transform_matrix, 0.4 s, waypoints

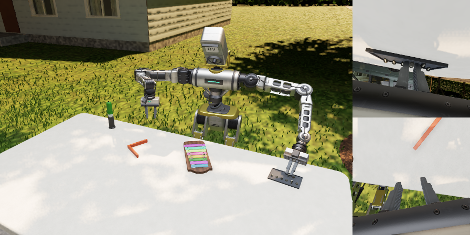R 349 -330 153, 0 0 -100, 31 -95 0, 40. L 468 491 20, 79 -24 -57, 29 96 0, 11. Base. Camera 1642 364 835, -84 -34 -43, -37 93 -2
right matrix: 0.952 0.305 0.004 0.349 0.305 -0.952 0.003 -0.330 0.005 -0.001 -1.000 0.153; gripper: 0.040
left matrix: -0.547 0.288 0.786 0.468 0.162 0.958 -0.238 0.491 -0.821 -0.003 -0.571 0.020; gripper: 0.011
base: 0.000 0.000 0.000

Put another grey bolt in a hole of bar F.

right matrix: 0.952 0.305 0.004 0.349 0.305 -0.952 0.003 -0.330 0.005 -0.002 -1.000 0.153
left matrix: -0.552 0.303 0.777 0.468 0.204 0.952 -0.226 0.482 -0.809 0.034 -0.587 0.044; gripper: 0.009
